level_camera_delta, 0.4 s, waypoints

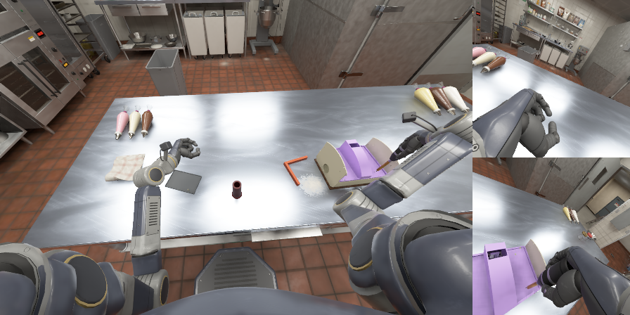R 609 458 358, 1 100 2, 71 -2 70, 27, tips 16 28 124, 24 69 125, 7 69 124, -10 43 56, -22 41 51. L -157 508 427, 76 49 43, 49 0 -87, 3, tips 18 -34 107, 18 -60 108, 6 -44 74, -10 -41 66, -21 -39 60. Base. Camera 676, 0 80 59, 100 0 0

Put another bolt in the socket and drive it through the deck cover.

R500508500500500500486t503529489i498485495m499485494r500500500l501499501 L499500500500500499500t500500500i500501500m500499500r500500500l500500499 B500500500
